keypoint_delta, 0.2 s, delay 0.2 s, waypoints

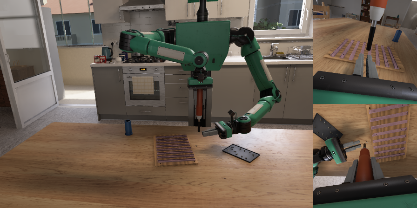R 196 356 1066, 0 100 1, -100 0 -4, 29. L 227 526 1061, -98 14 -13, -13 2 99, 7. Base. Camera 606, -1 32 95, 100 4 0

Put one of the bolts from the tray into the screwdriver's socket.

R421508549470499496529499499 L533459485533595508521574503 B500500500
